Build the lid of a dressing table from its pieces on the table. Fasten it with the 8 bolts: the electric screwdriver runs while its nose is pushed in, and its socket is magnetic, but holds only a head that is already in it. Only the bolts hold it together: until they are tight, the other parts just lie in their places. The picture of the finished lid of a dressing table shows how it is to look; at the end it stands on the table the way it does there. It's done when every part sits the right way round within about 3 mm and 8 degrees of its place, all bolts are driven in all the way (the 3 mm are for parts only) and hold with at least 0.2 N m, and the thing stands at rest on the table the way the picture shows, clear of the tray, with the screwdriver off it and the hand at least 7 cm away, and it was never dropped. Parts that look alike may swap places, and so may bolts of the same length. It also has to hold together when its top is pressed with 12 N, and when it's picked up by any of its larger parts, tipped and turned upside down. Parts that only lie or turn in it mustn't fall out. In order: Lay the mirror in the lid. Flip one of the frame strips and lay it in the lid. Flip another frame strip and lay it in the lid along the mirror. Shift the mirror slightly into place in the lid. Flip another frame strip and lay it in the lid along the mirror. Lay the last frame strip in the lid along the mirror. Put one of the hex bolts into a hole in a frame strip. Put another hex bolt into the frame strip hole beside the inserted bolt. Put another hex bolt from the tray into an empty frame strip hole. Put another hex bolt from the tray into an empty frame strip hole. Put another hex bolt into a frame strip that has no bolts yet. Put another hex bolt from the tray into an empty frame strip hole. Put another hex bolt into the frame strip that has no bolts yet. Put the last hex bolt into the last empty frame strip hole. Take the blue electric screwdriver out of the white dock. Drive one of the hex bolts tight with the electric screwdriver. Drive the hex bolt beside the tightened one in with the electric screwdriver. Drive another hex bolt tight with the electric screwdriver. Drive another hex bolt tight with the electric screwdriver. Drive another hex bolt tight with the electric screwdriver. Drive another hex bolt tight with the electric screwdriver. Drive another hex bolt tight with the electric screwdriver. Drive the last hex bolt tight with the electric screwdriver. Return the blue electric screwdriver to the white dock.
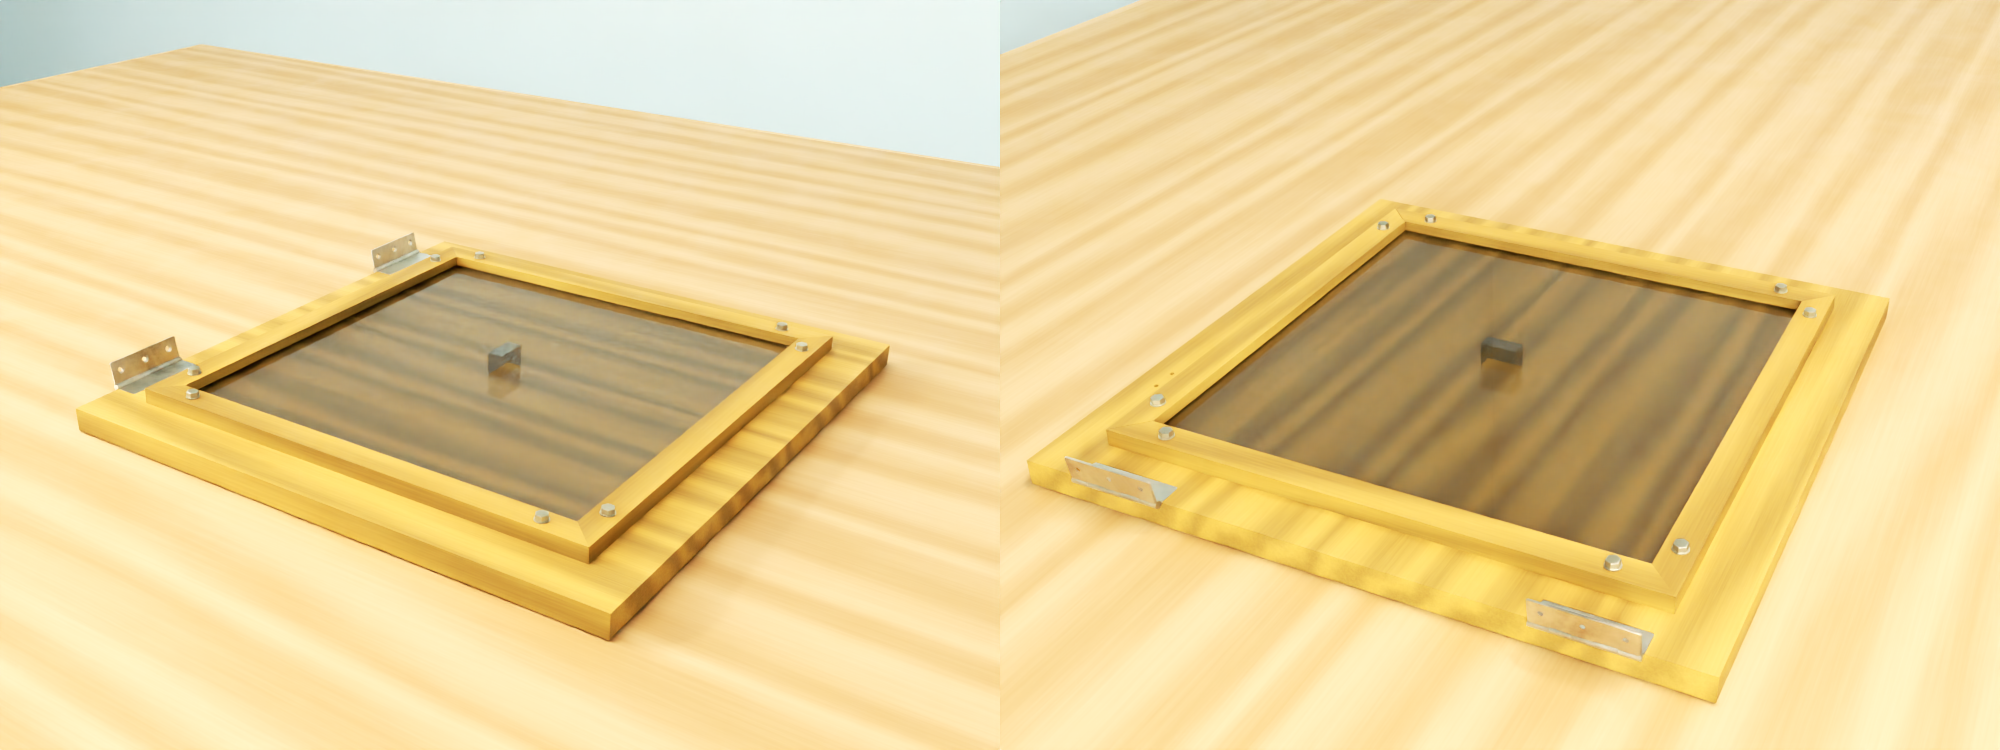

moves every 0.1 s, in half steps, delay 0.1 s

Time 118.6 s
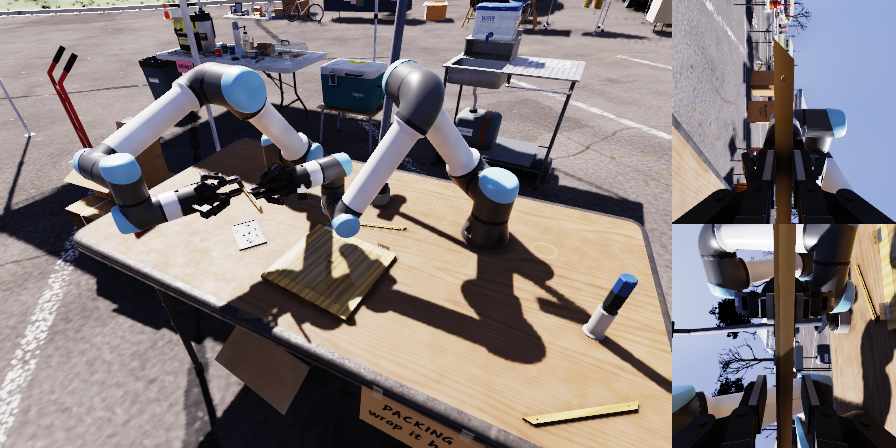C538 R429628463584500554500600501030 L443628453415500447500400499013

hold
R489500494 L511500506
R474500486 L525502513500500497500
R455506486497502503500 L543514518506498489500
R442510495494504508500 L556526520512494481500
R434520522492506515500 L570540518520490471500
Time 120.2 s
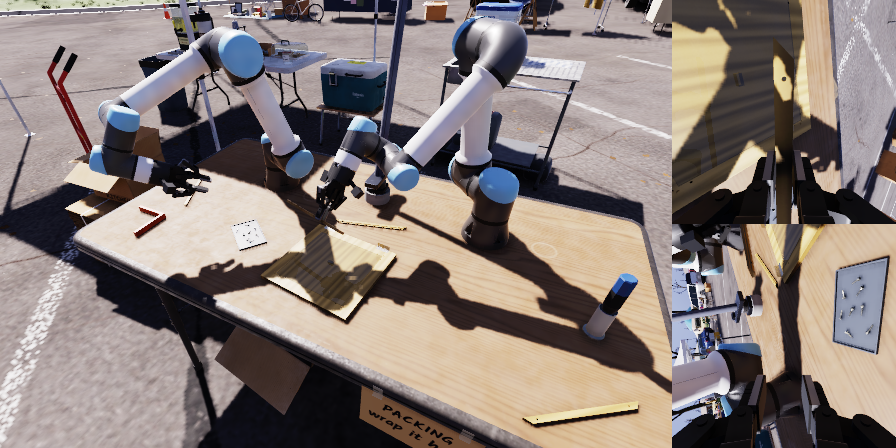C538 R393645496580551530452586482030 L490657463459581458445441441013

R455530567488510535500 L583552517540486464500
R454530568490510536500 L583556517540486467500
R452528567492510536500 L577560517540488470500
R452528567492510536500 L557556513532490476500
R451530568492510536500 L536550508522494483500
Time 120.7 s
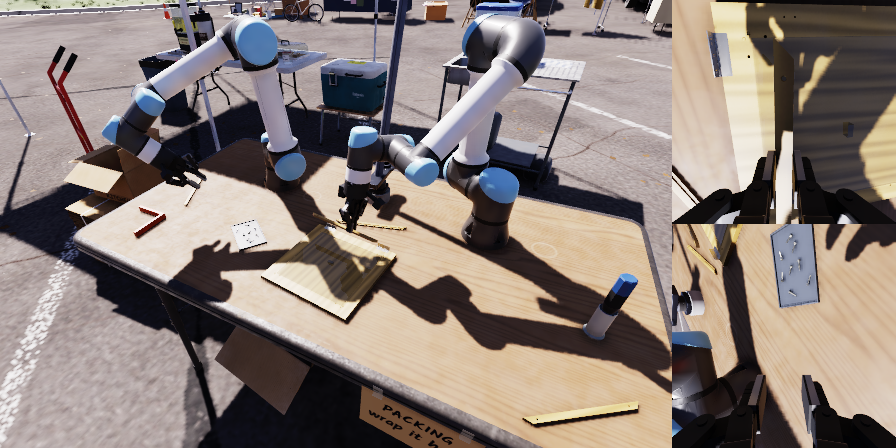C538 R379653515563576516426565481030 L512673468491599489442486420013

R448532571492512536500 L518542502512496489500
R448532571495512537500 L507534502
R448530574495510537500 L503526500501500499500
R446530578498510537500 L501518499
R445530579499510535500 L499510499
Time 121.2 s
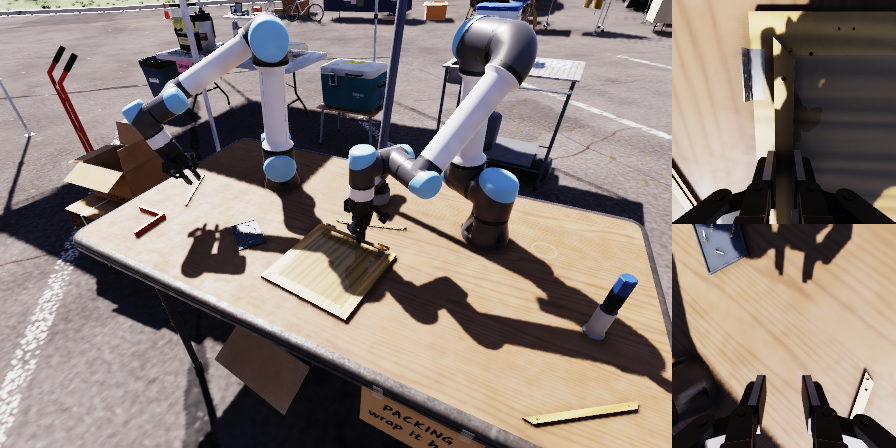C538 R365662534537593504408537487030 L518683470500600500444500417013

R443532580498510534500 L499506499
R445536579498510534500 L500504500
R448540576500508530500
R461542559502506523500
R475546538502506517500
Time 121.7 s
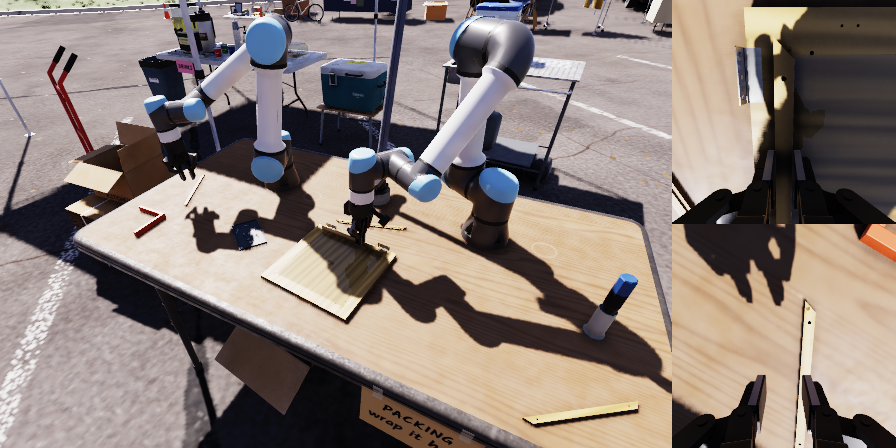C538 R350671556509600500400509496030 L518685469500600500444500417013

R488540519501504513500
R494534508
R497526500
R499518499
R500510500
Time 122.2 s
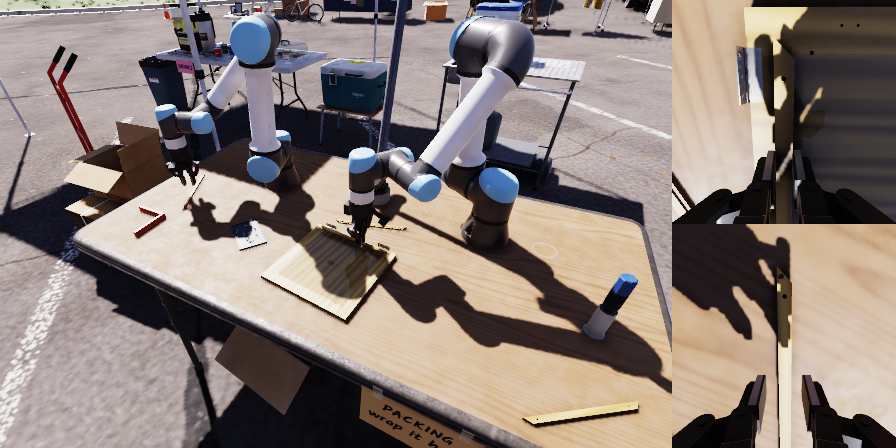C538 R346681562501600500400501500030 L518685470500600500444500417013

R500508500
hold
hold
hold
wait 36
L499502501
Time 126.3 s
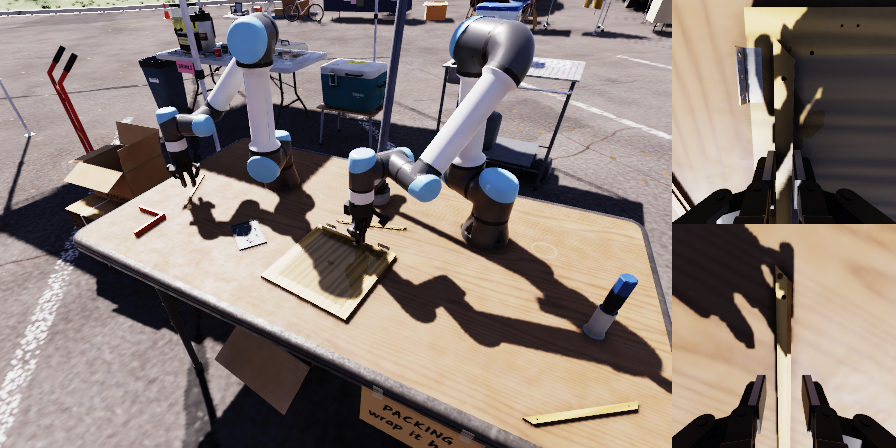C538 R346683562500600500400500499030 L518685469500600500444500417013

L499504501
L497504500
L499504499
L499506499
L499506499
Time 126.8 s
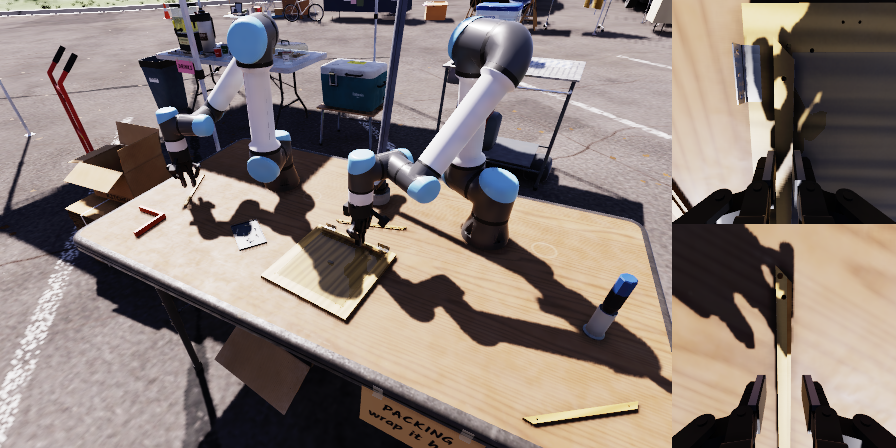C538 R346683562500600500400500499030 L517686470500600500444500417013

L499504499
hold
L501504499
hold
L500504500
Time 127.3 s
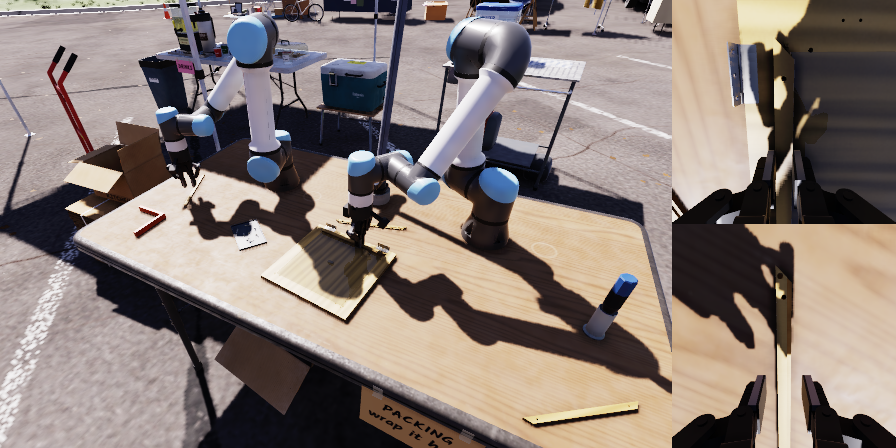C538 R346683562500600500400500499030 L517687469500600500444500417013

hold
L500504500
L500504500
L500504500
L500500500
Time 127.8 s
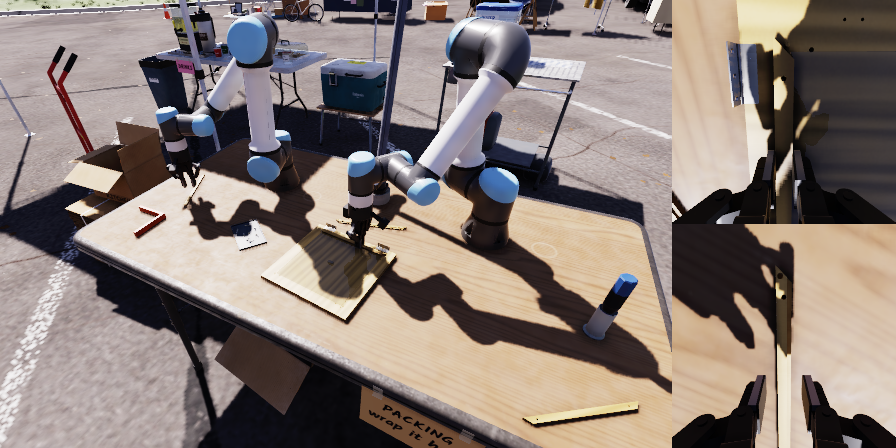C538 R346683562500600500400500499030 L517688469500600500444500417013

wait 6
L500500500500500500515
L500500500500500500511
hold
hold
hold
hold
hold
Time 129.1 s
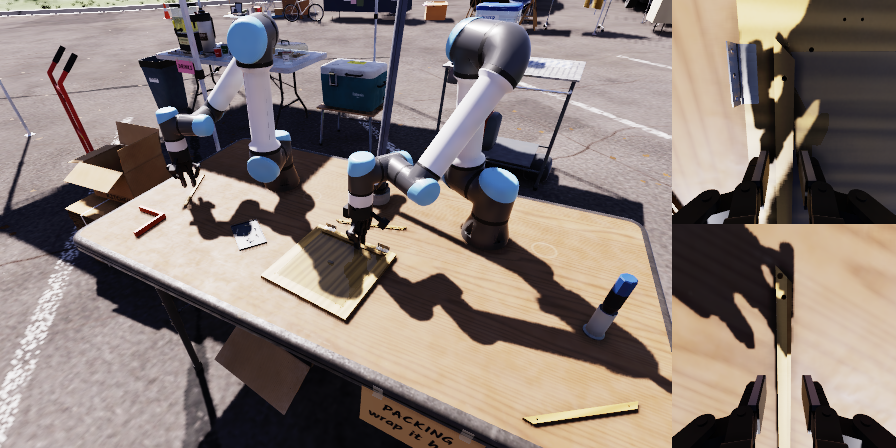C538 R346683562500600500400500499030 L517688469500600500444500417024

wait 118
R500502500
R500508500
R499516501
R500526503
R501532501
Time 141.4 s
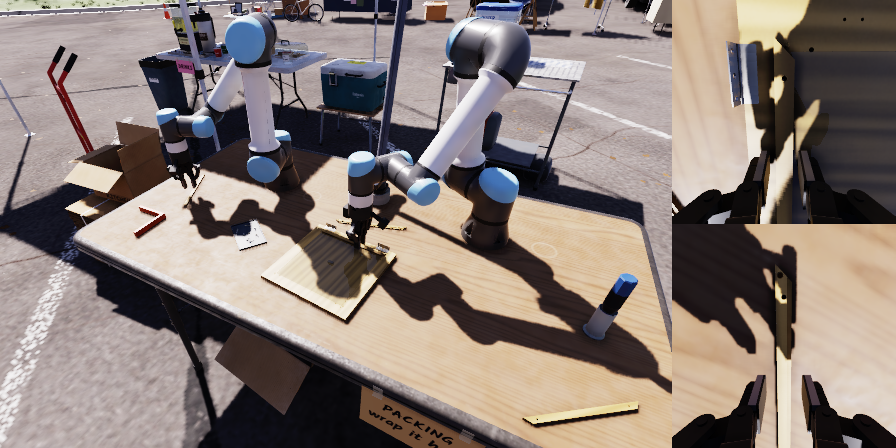C538 R346685562500600500400500499030 L517688469500600500444500417024

R501526501
R500518500
R500510500501500501500
R500506500
hold
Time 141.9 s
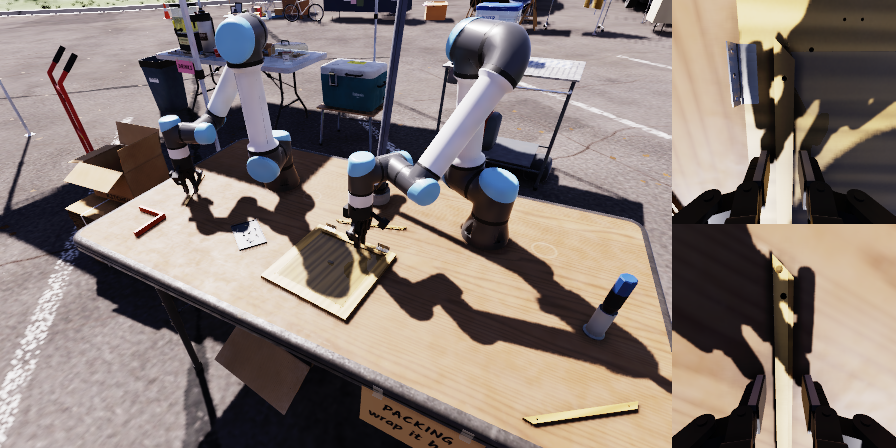C538 R346691562500600501400500499030 L517688469500600500444500417024

hold
R500500500500500500478
hold
hold
hold
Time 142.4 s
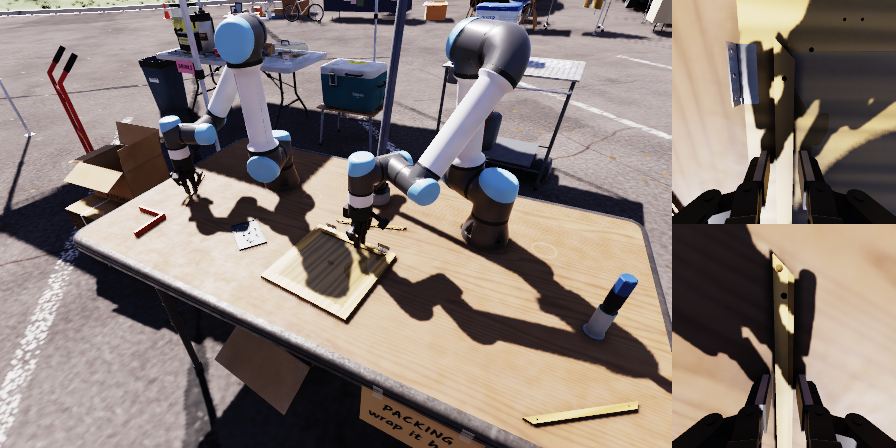C538 R346691562500600501400500499013 L517688469500600500444500417024

hold
R500500500500500500494
hold
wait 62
R500496500 L500496500
R500482500 L500480500
